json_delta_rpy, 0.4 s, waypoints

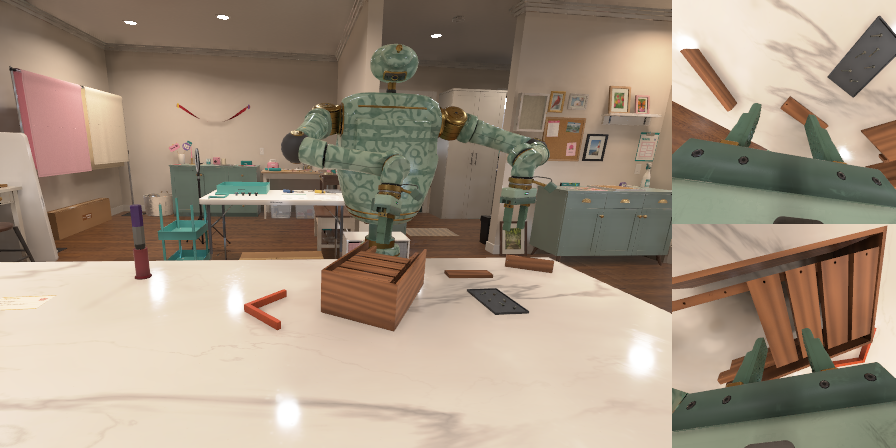R 457 -102 161, 22 -14 -97, 82 -52 26, 48. L 381 336 183, -1 -1 -100, 39 -92 0, 60. Base. Camera 1358 -336 417, -97 11 -23, 10 99 2

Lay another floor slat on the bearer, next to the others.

{"right": {"position": {"x": -29.7, "y": -51.4, "z": 17.4}, "rotation": {"roll": 4.8, "pitch": 6.3, "yaw": -8.9}}, "left": {"position": {"x": 15.3, "y": 66.6, "z": -51.5}, "rotation": {"roll": 0.0, "pitch": -0.1, "yaw": 26.9}, "grip": 0.32}, "base": {"forward": -0.1, "left": 0.2, "turn_left": 0.0}}
